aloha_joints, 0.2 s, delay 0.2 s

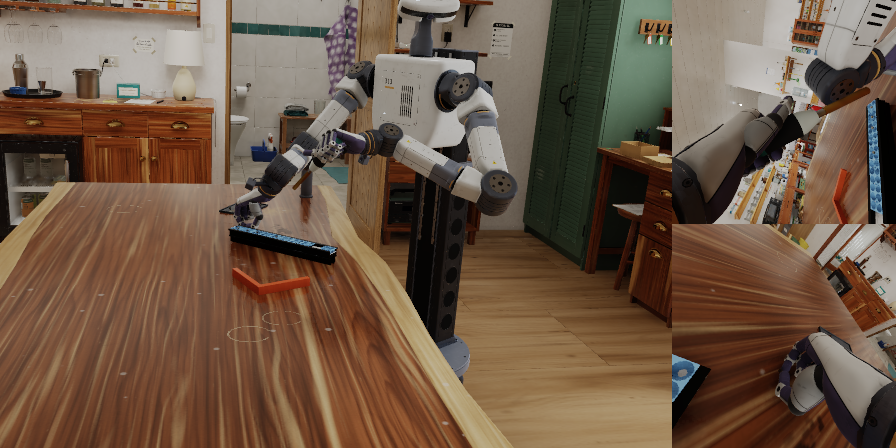R joints 48 -1 -51 58 -1 -111 112, 612 -101 -5, 0 -3 -100, 21 -98 3, 0, tips 18 41 105, 19 54 107, 7 45 63, -10 42 56, -22 42 51. L joints 25 41 -42 131 -14 -55 18, 562 143 228, 82 21 -54, -53 64 -56, 0, tips 67 -95 78, 21 -32 80, 6 -26 65, -11 -25 57, -27 -27 51. Torso joints 666. Base. Camera 1687 1488 574, -64 -72 -28, -76 65 5
[0.438, 0.719, -0.738, 2.289, -0.243, -0.964, 0.319, 0.00, 0.067, -0.095, 0.078, 0.021, -0.032, 0.080, 0.006, -0.026, 0.065, -0.011, -0.025, 0.057, -0.027, -0.027, 0.051, 0.831, -0.022, -0.889, 1.013, -0.023, -1.931, 1.963, 0.00, 0.018, 0.041, 0.105, 0.019, 0.054, 0.107, 0.007, 0.045, 0.063, -0.010, 0.042, 0.056, -0.022, 0.042, 0.051, 0.666, 0.000, 0.000, 0.000]

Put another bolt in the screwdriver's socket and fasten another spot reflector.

[0.441, 0.722, -0.735, 2.294, -0.233, -0.968, 0.319, 0.00, 0.065, -0.095, 0.080, 0.022, -0.031, 0.076, 0.005, -0.030, 0.061, -0.012, -0.028, 0.053, -0.026, -0.027, 0.051, 0.767, -0.084, -0.727, 1.012, -0.221, -1.920, 1.864, 0.00, 0.018, 0.042, 0.104, 0.019, 0.052, 0.105, 0.007, 0.044, 0.066, -0.010, 0.041, 0.058, -0.022, 0.041, 0.053, 0.665, 0.000, 0.000, 0.000]
